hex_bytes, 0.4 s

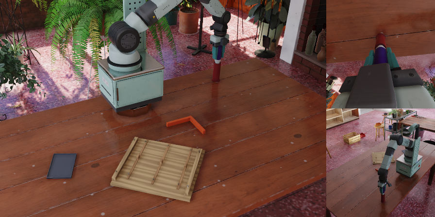R 313 918 1988, 1 100 0, -84 1 -54, 35. Camera 1068, 1 54 84, 100 -2 0

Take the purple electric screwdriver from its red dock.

7E280549F800800800BAA
